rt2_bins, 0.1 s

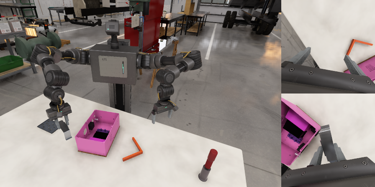R 617 -183 202, 1 -1 -100, 74 -67 1, 36. L 477 378 189, -1 1 -100, 54 -84 -1, 110. Base. Camera 1243 280 838, -85 -5 -53, -8 100 4

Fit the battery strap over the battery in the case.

0 127 144 131 128 127 141 196 128 128 128 128 128 128 0 128 128 128
